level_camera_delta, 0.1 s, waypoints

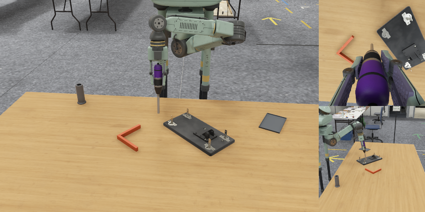R -11 552 1193, 0 98 -20, 100 0 0, 36. Base. Camera 788, 0 50 87, 100 1 0

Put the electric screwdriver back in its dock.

R411489547513500499485 B500500500
